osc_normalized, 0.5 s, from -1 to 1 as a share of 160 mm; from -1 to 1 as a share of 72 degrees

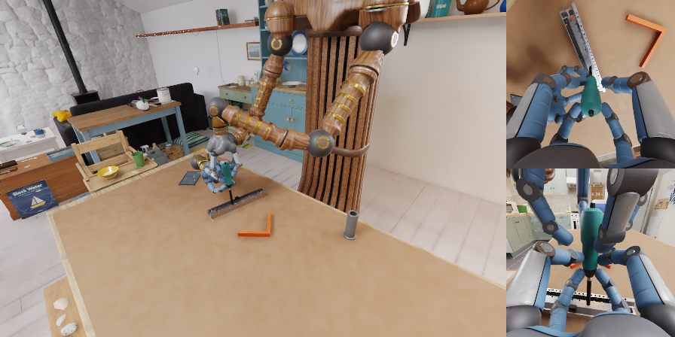R 607 -131 143, 9 100 0, 71 -6 -71, 34, tips 0 -29 171, 25 5 171, 1 24 170, -27 -3 171. L 610 -123 207, -1 -2 -100, -19 98 -2, 61, tips 0 41 179, 41 -1 179, 0 -40 179, -40 0 178. Base. Camera 1161 658 737, -59 -65 -49, -71 70 -7

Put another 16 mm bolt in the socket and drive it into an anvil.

[0.000, 0.000, 0.000, 0.000, 0.000, 0.000, 0.80, 0.000, 0.000, 0.000, 0.000, 0.000, 0.000, 0.000, 0.000, 0.000, 0.000, 0.000, 0.000, -0.008, 0.005, 0.026, 0.000, 0.000, 0.000, 0.37, 0.000, 0.000, 0.000, 0.000, 0.000, 0.000, 0.000, 0.000, 0.000, 0.000, 0.000, 0.000, 0.000, 0.000, 0.000]
